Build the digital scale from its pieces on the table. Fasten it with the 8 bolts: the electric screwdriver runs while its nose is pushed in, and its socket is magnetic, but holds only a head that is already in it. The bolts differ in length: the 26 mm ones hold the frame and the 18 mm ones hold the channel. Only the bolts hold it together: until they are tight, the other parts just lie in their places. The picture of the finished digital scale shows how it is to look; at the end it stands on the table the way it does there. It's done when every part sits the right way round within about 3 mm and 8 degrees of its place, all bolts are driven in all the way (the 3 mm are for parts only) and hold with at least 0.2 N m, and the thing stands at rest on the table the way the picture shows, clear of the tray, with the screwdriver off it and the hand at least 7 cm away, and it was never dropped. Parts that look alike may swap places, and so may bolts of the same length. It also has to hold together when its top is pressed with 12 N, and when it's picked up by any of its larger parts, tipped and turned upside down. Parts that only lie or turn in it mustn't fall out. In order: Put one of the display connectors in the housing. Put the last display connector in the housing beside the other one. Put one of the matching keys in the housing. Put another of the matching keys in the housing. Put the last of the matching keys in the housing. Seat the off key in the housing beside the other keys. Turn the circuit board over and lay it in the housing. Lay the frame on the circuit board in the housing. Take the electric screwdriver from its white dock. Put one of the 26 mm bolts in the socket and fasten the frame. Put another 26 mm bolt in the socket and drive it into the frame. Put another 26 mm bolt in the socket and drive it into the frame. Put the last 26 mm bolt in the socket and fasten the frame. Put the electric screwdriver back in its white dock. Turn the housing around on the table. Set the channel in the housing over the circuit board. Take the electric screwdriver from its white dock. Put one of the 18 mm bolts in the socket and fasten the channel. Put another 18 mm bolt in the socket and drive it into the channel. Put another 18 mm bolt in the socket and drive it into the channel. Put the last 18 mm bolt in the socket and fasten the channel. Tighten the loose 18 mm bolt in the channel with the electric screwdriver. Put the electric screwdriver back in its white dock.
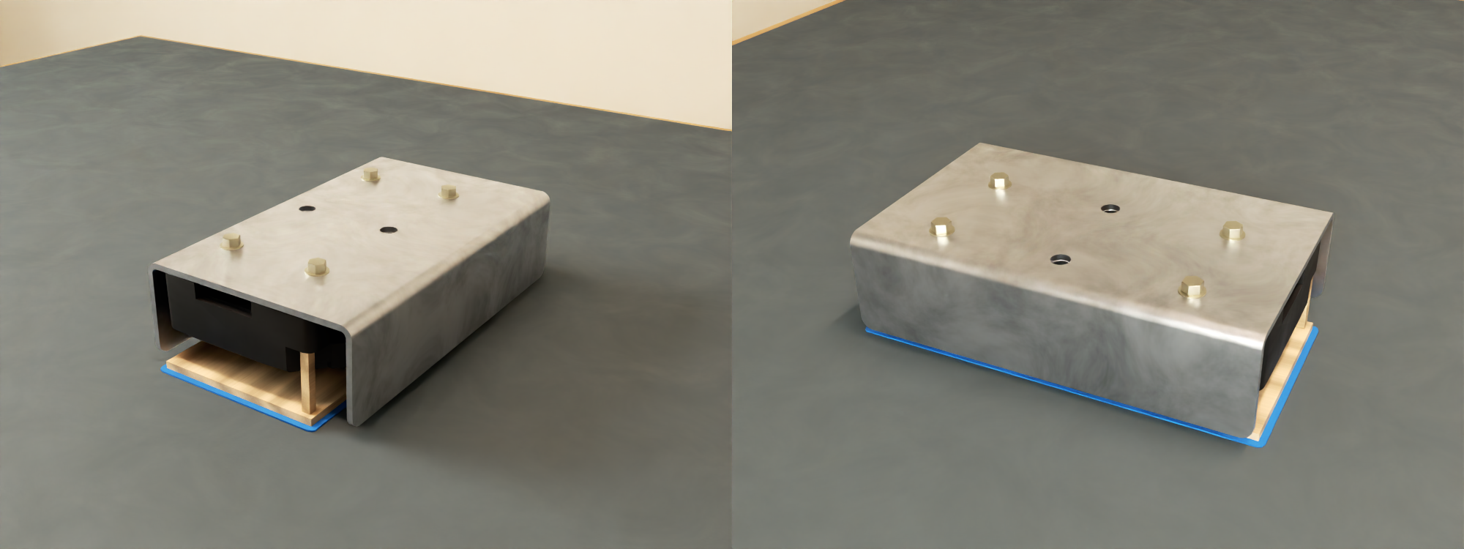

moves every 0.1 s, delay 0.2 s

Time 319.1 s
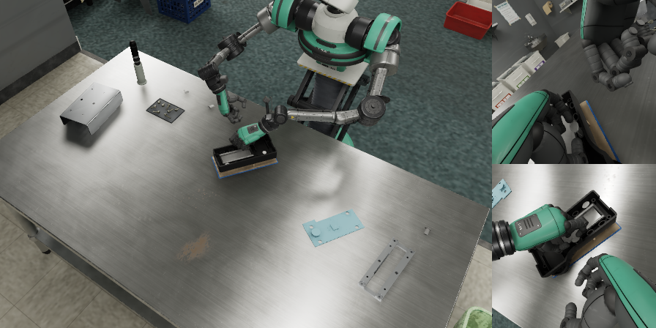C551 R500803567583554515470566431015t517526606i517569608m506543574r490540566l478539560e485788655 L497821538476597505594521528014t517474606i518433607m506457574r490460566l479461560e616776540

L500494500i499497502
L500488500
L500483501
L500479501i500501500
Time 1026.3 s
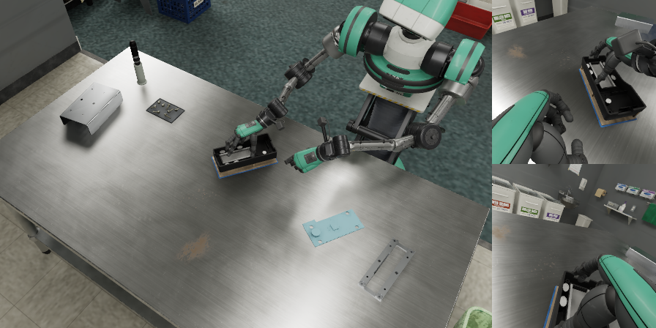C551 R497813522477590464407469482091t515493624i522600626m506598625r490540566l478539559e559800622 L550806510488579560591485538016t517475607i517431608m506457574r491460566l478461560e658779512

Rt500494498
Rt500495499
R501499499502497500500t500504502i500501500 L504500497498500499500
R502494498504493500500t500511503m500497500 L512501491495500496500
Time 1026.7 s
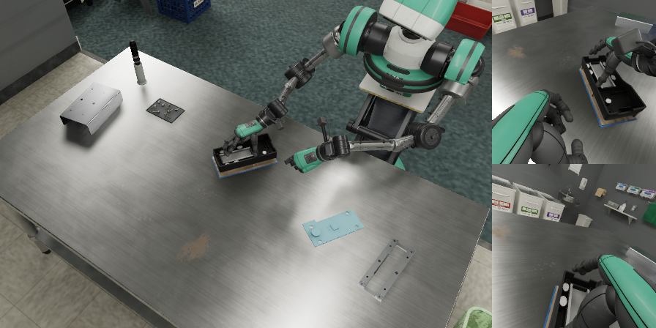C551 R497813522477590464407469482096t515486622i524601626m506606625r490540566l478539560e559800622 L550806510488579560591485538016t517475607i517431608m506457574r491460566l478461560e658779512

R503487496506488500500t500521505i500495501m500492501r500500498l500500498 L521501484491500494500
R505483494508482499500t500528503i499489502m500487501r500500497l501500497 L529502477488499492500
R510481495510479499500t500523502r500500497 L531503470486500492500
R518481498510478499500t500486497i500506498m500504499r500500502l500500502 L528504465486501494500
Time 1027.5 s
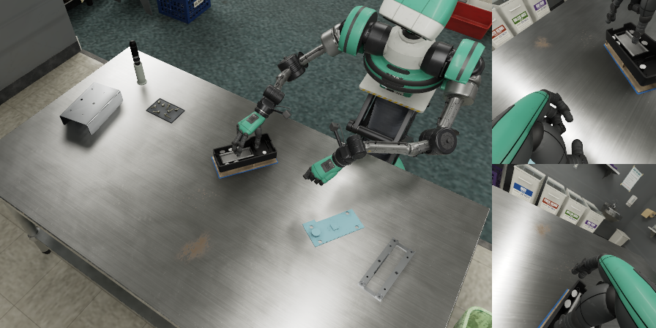C551 R508802520492597479426480436090t514496625i523601626m506601625r490540565l478539559e549789624 L569810488501594533589484543020t517478607i517429608m506457574r491460566l478461560e671778503

R544488509508483498500t501499500e495491508 L516508457488503501500e513495492
R544491511507485499500 L514508457488503502500
R543493511507487499500 L513509458489503502500
R543493511506488498500l501500500 L513511460489502502500
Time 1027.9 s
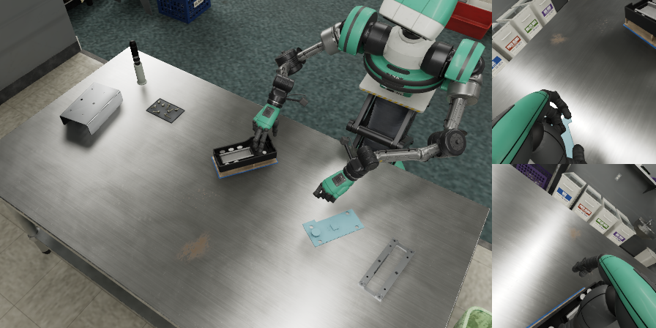C551 R526797525497599490445490417094t515492624i524601625m506602625r490540566l478539560e547786628 L576814469502599515591492541026t516482607i516424608m506457574r491460566l478461560e677776499

R537493509505489498500 L510512468491502502500
R527495507504492499500 L506516482495501501500
R516497505503495499500 L502513494
R507499503 L500506499
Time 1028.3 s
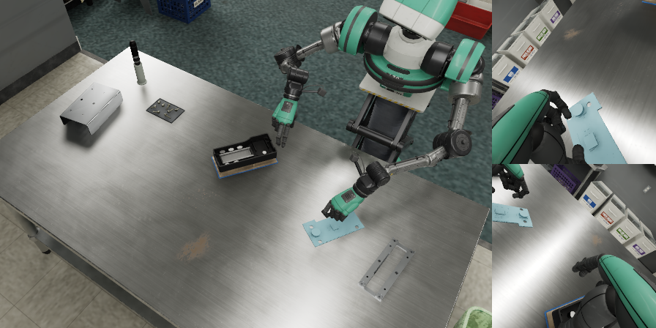C551 R543794530499600498461498408095t515492624i524601625m506602625r490540566l479539560e547785628 L582819453500600501592500539026t516482607i516424608m506457574r491460566l478461560e679777499

L500501500
hold
hold
hold
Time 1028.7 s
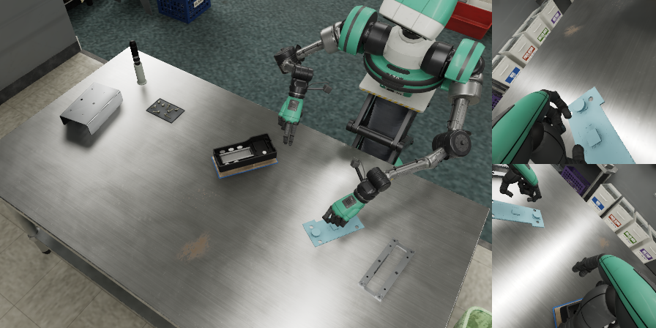C551 R546794531500600500463500407095t515492624i524601625m506602625r490540566l479539560e546785628 L582822452500600500592500539026t516482607i516424608m506457574r491460566l478461560e679777499

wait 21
L500501501
L500508501
L500517501
L501524500
L501526500500500501500
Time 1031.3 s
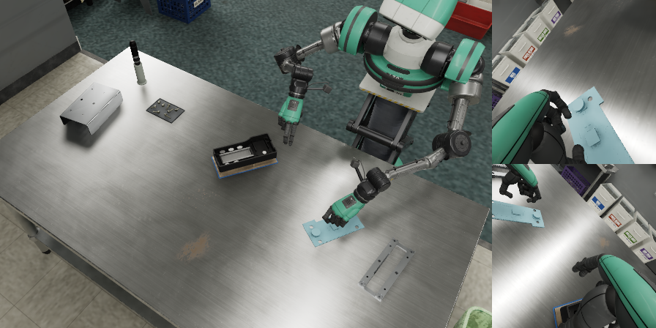C551 R546794531500600500463500407095t515492624i524601625m506602625r490540566l479539560e546785628 L582824452500600500592500539026t516482607i516424608m506457574r491460566l478461560e679778500

L501523500
L501518500
L500509501
hold
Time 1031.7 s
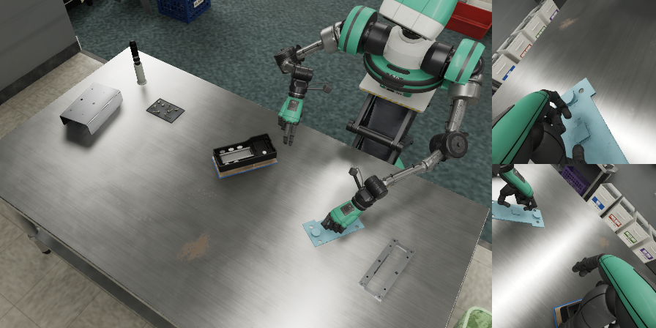C551 R546794531500600500463500407095t515492624i524601625m506602625r490540566l479539560e546785628 L582835452499600500592501539026t516482607i516424608m506457574r491460566l478461560e678782502

L500500500
hold
hold
hold
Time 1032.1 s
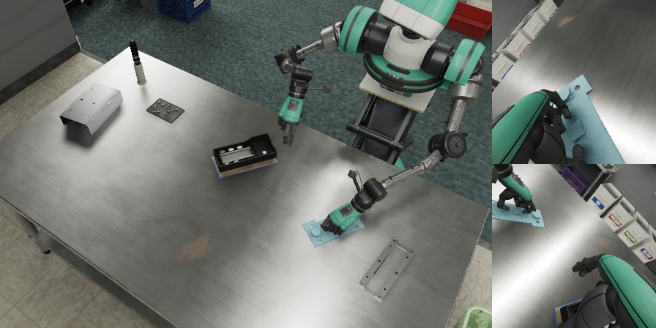C551 R546794531500600500463500407095t515492624i524601625m506602625r490540566l479539560e546785628 L582836453499600500592501539026t516482607i516424608m506457574r491460566l478461560e678782502

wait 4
L500501500
L500503500
L500503501
L500500500
hold
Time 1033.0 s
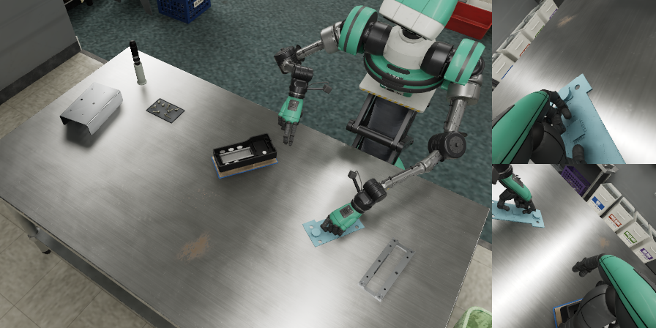C551 R546794531500600500463500407095t515492624i524601625m506602625r490540566l479539560e546785628 L582837453499600500592501539026t516482607i516425607m506457574r491460566l478461560e678782502

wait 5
Lt501499500
Lt501495500i500505501
L501500501
Li500505500
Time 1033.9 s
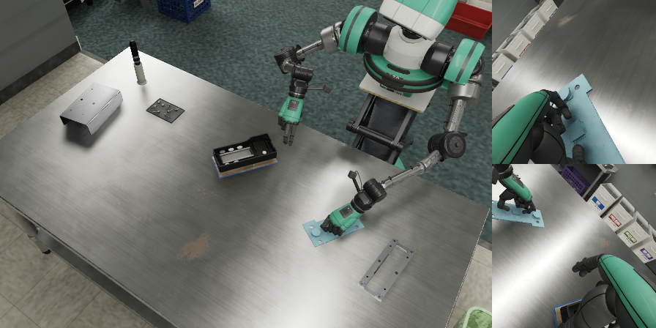C551 R546794531500600500463500407095t515492624i524601625m506602625r490540566l479539560e546785628 L582837452499600500592501539024t517481607i516426608m506457574r491460566l478461560e678782502

L500500500i501504500
Lt500499500
Lt500497500
Lt500499500
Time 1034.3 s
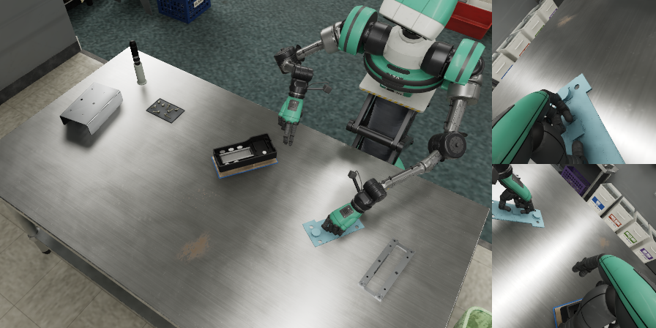C551 R546794531500600500463500407095t515492624i524601625m506602625r490540566l479539560e546785628 L582837453499600500592501539017t517477607i517432608m506457574r491460566l478461560e678782502

Lt500498499i500504499m500500499r500500499l500500499
Lt501494497i501509496m500500497r500500497l501500498
Lt500493497i501509496l501500497
Lt501492498i501508497m500500497r500500497
Lm500500497r499500497l500500498
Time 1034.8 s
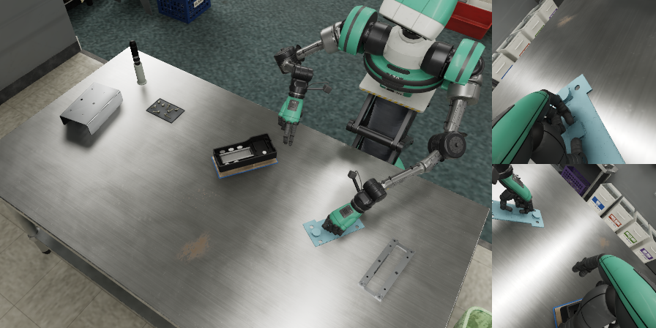C551 R546794531500600500463500407095t515492624i524601625m506602625r490540566l479539560e546785628 L582837453499600500592501539011t517473605i518437606m507457572r491460563l479461558e678782502

L501501500t501491497i502509497m500500497l500499498
Lt501490496i502511495m500500497r500499498
L500501500t501490496i502512495r500499498l500499498
Lt501489495m500499498
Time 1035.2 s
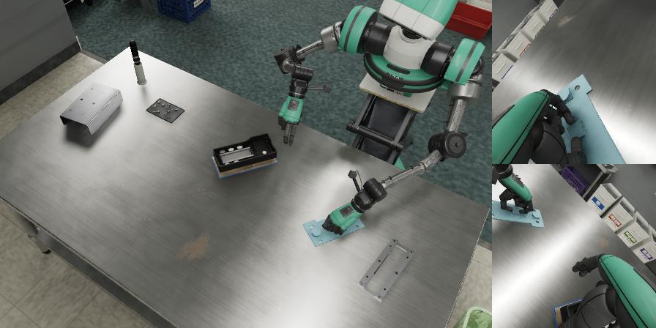C551 R546794531500600500463500407095t515492624i524601625m506602625r490540566l479539560e547785628 L582836453499600500592501539010t517472606i518436607m507457568r490460561l479460555e678782502

Li502513494r500499498
Lt501488494i502514493m500499498l500499499
Lt501487494i503514493
Li503515492
Lt501486493m500500499r500499499l500500499
Lt501485493e493514512
Li503516491m500500499
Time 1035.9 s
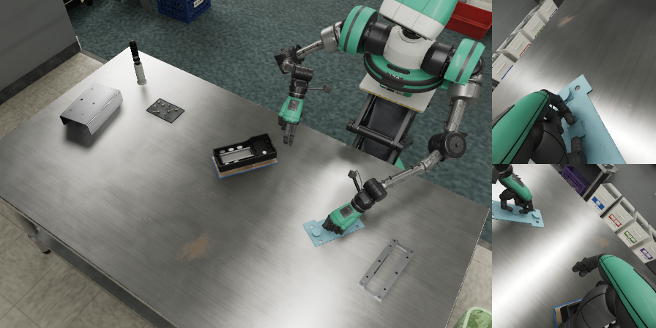C551 R546794531500600500463500407095t515492624i524601625m506602625r490540566l479539560e547785628 L582836453499600500592501539011t517472607i518436608m507455565r490458558l478459553e678782502

Lt501484492i503517490r499500499
Lt502484492m500500499l500500499
Lr500499499
hold
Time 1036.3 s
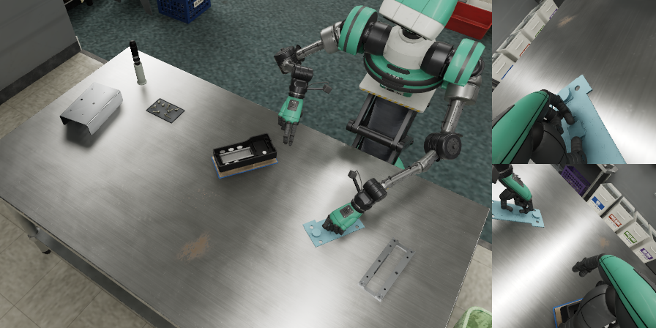C551 R546794531500600500463500407095t515492624i524601625m506602625r490540566l479539560e546785628 L582836452499600500592501539010t518471607i519436608m507455563r490458557l478459552e676785505

hold
Ll501499500
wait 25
R500499499499500498500 L500499501
R501495494498499492500 L500491502
R501490489496498486500 L500482501
R502486484494498480500 L500476500
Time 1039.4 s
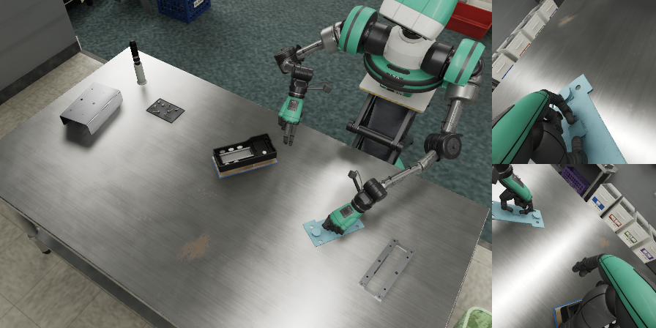C551 R546793530503600499463500407095t515492624i524601625m506602625r490540566l479539560e547785627 L582836453499600500592501539010t518471607i519437608m507455563r490457556l478458551e676785505

R503485481493497475500 L500472501500501501500
R504485480493497473500 L501465506499502506500
R503485481493497473500 L502461512499504512500
R503485481492497474500 L503461518498506519500
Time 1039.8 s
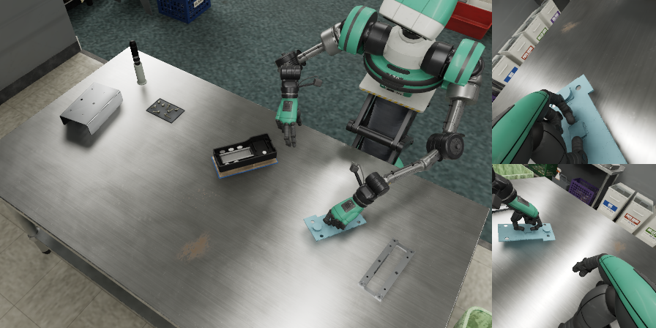C551 R548787522535593492468504405095t515492624i524601625m506602625r490540566l479539560e548788619 L582825453497600499592503538010t518472607i519437608m507455563r490457556l478458551e680784503

R502485480492497474500 L502462522497508524500
R502485480493497474500 L502463524497508525500
R503486480493497474500 L502462524497508526500
R504487480493497473500 L501463523497509526500
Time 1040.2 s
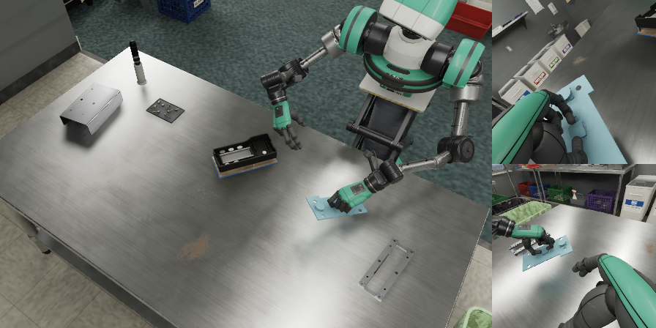C551 R551780513569571486475506403095t515492624i524601625m506602625r490540566l479539560e552790608 L582808461468595496590532528010t518472607i519437608m507455563r490457556l478458551e693792505

R505488480493498473500t500497499i500504499m500504500 L501463522497509526500
R505488480492498474500 L501462523497508527500
R505487479492497474500 L500461524497508527500
R506487478493497474500 L499462524497509526500
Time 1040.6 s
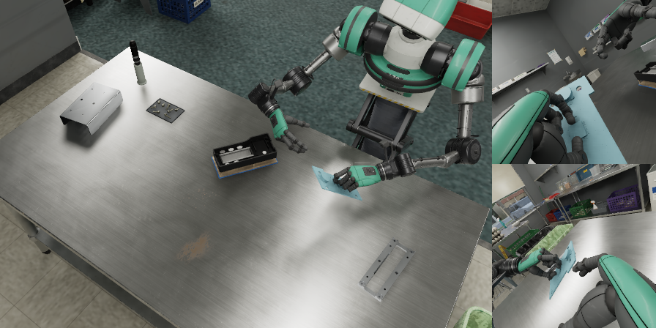C551 R554773504592536484482505402096t515491624i524604625m506604625r490540566l479539560e557792598 L581790471434575497574565515010t518472608i519437608m507455563r490457556l478458551e701799511

R508487478493497474500 L499463523497509526500
R515487479493498475500 L500464522497508526500
R521488482495498479500e519508488 L501467521497507524500
R524491488497499488500e511508499 L501474517498506520500t501483491e480511521
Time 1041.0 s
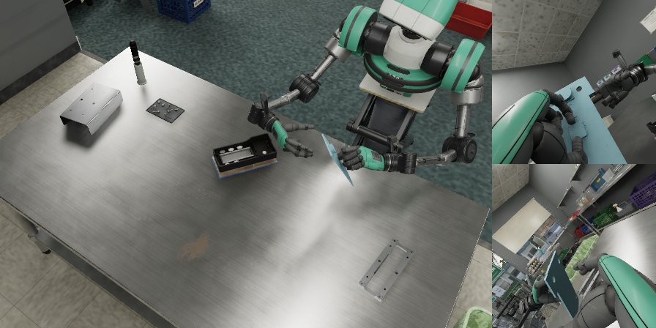C551 R557765495599496488488500401096t515489623i524605624m506606625r490540566l479539560e565793587 L580773482411545504545589503010t518472608i519437608m507455563r490457556l478458551e697806520

R521493494499500495500e504507505 L500482512499504514500e488504510
R512497498 L500492506500502507500
L500498502500501502500
hold
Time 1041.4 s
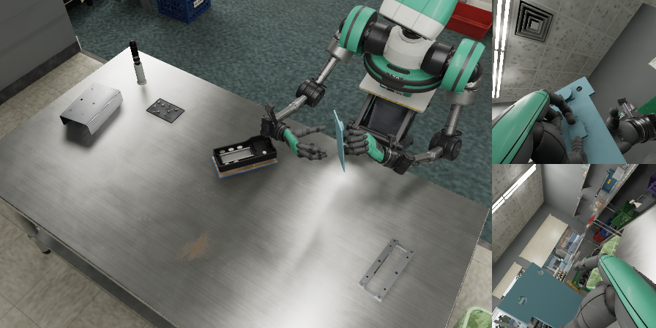C551 R567761491597479490489499401096t515489623i524605624m506606625r490540566l479539560e568796587 L580762488403521509521598497010t518472608i519437608m507455563r490457556l478458551e692809526

hold
Li502516491
hold
Lt501485492i500513493
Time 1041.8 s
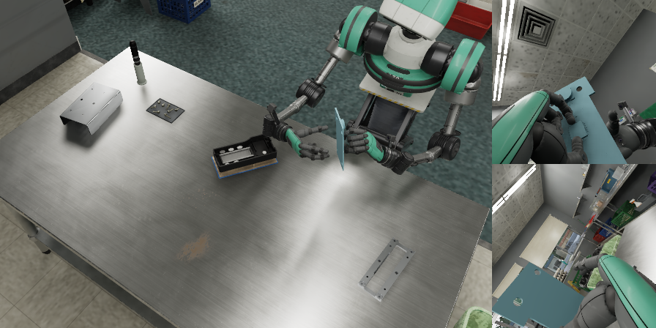C551 R567761490597479489489499401096t515489623i524605624m506606625r490540566l479539560e568796587 L580762488403520510520598497010t518472608i520437608m507455563r490457556l478458551e691809526

Lt501492498i498506499
Lt501492497i499507498
L500500500t502491496i501509496
Lt502490494i501511494
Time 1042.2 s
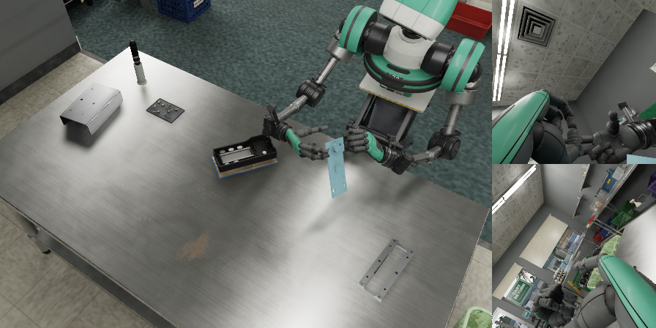C551 R567761490597479489489499401096t515489623i524605624m506606625r490540566l479539560e568796587 L580762489403520510520598497000t518459603i521448604m507455563r490457556l478458551e691809526

Lt502488493i502512494
Li502513493
Lt502487492i502513492
Lt502486491i502514491
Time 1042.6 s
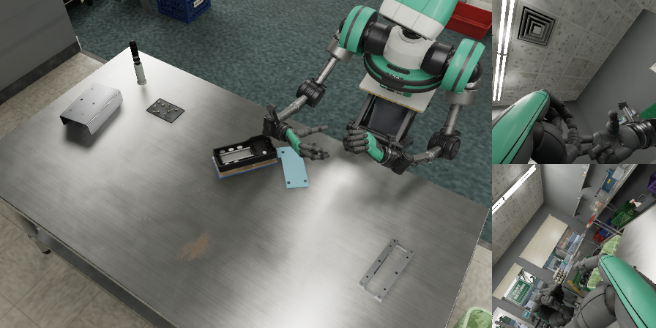C551 R567761490597479489489499401096t515489623i524605624m506606625r490540566l479539560e568796587 L580762488403521510520598497000t517459605i520449606m507455563r490457556l478458551e691809526

Lt502485491i502514491
hold
Li503514491
Lt503484490i503514490
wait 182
Lt502488493i503512492
Lt502487491i502514496
Lt502490487i500510507m500500502r500501501l500501500
Lt502491479i498505515m500501507r499500503l500501502
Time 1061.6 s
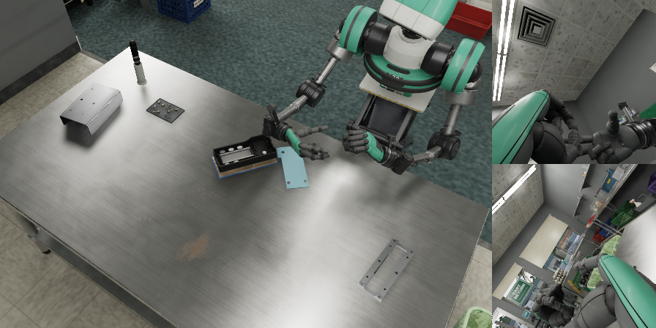C551 R567761490597479489489499401096t515489623i524605624m506606625r490540566l479539560e568796587 L580762488403521510520598497000t517460606i520451608m507455563r490457556l478458551e691809526

Lt503492476i497497516m500501509r500501505l501503503
Lt503498482i499498506r500502507l500502504
Lt501502493m500500505l499502506
Lt501501497r500502503
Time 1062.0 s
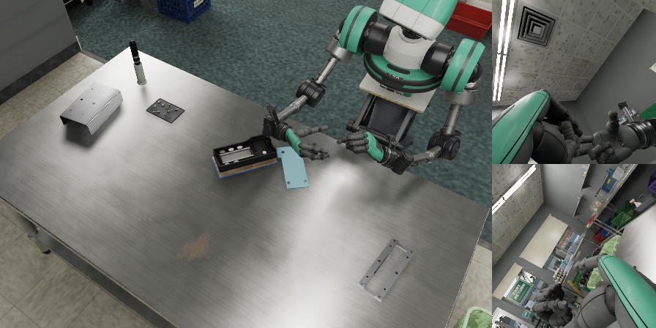C551 R567761490597479489489499401096t515489623i524605624m506606625r490540566l479539560e568796587 L580762488403521510520598497000t520455585i517452625m507457571r490458562l479461554e691809526

Lt500500498r500500502
Lr500500502l500500501
Lt500500499
hold
R499502504498498502500
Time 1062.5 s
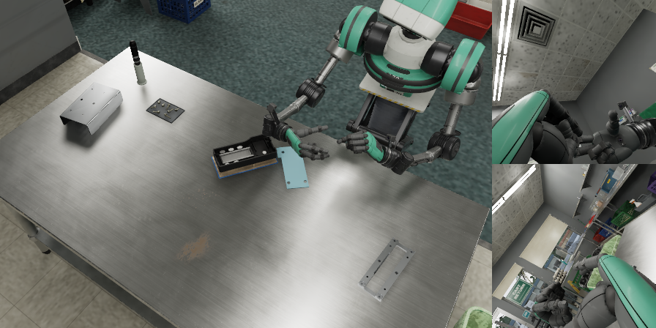C551 R567761490597479489489499401096t515489623i524605624m506606625r490540566l479539560e568796587 L580762488403521510520598497000t521456581i517453624m507457574r490459566l478461559e691809526

R496506510494494506500
R493511518490490511500
R492514525486487514500
R491515527484485516500
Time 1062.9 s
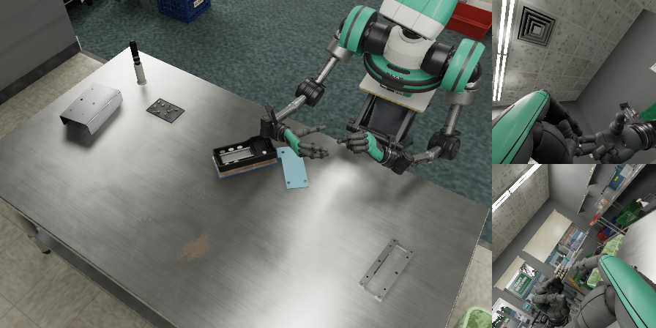C551 R565765495599487499498490401096t515489623i524605624m506606625r490540566l479539560e566793586 L580762488403520510520598497000t521456581i517453624m507457574r490459566l478461559e691809526

R491516527484484517500
R491517526484484518500
R493517525484484518500
R494516522485485517500
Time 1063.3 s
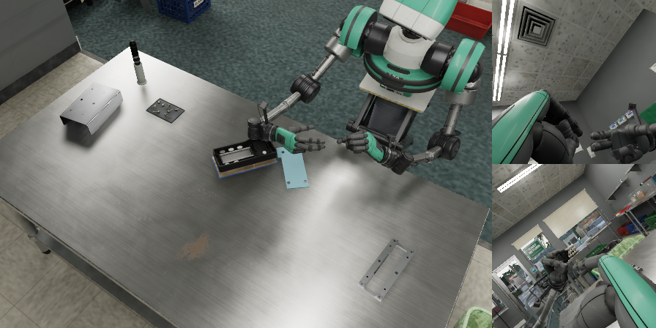C551 R561773507597514521525469408096t515489623i524605624m506606625r490540566l479539560e560784583 L580762488403521510520598497000t521456581i517453624m507457574r490459566l478461559e691809526

R495515519486486515500e485475499
R496514516487487514500e480472506
R495514514488488513500e481471506
R496514512489489512500e486473502
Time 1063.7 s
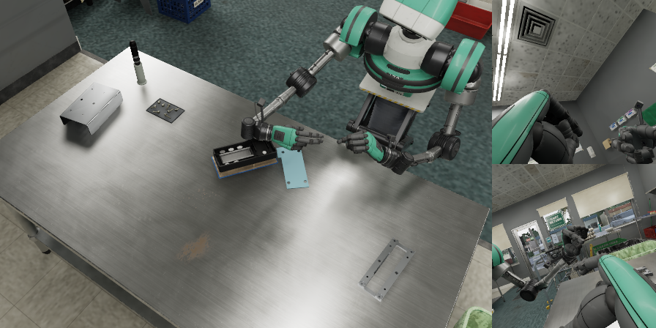C551 R558781516584541535551459424096t515489623i524605624m506606625r490540566l479539560e554773582 L580762488403520510520598497000t521456581i517453624m507457574r490459566l478461559e691809526

R496515511489489513500e490475500
R496517511487487515500e493478500
R496520512485485516500
R497521510484484517500
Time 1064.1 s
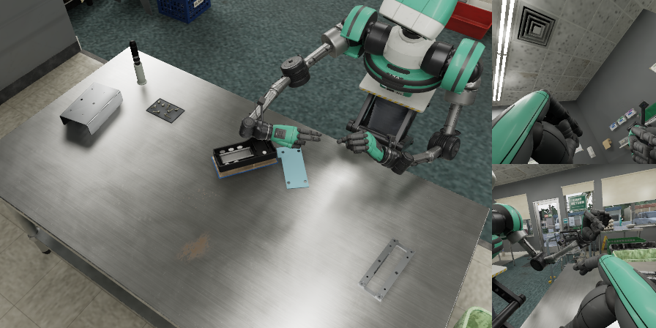C551 R555788522567563539571459443096t515489623i524605624m506606625r490540566l479539560e549762583 L580762488403520510520598497000t521456581i517453624m507457574r490459566l478461559e691809526

R497520508484484517500e493493508
R497520505484484517500
R498521503484485517500
R498521501484485517500
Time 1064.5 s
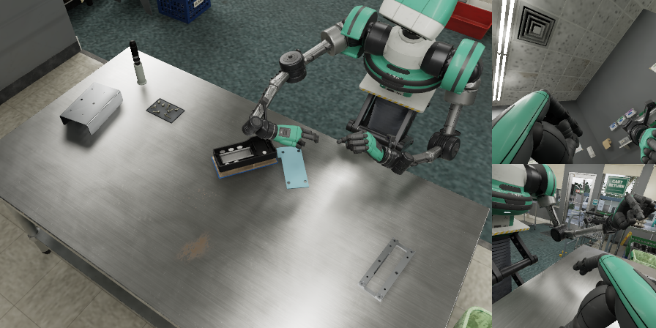C551 R553799525540586533591469473096t515489623i524605624m506606625r490540566l479539560e546760586 L580762488403521510520598497000t521456581i517453624m507457574r490459566l478461559e691809526

R498522500484485517500
R498524500484485517500
R498524501486486515500
R498523501490490510500
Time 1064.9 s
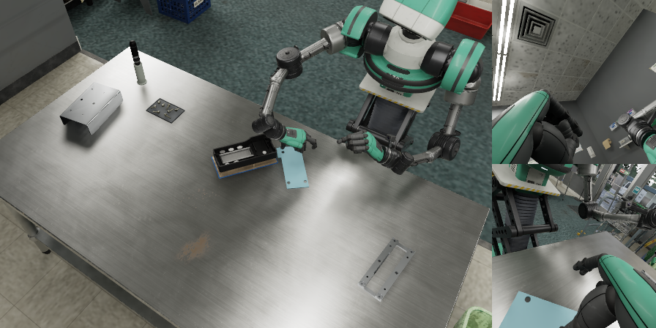C551 R551809524510598516599490500096t515489623i524605624m506606625r490540566l479539560e543760592 L580762488403520510520598497000t521456581i517453624m507457574r490459566l478461559e691809526

R499520500495495505500
R500511500
hold
hold
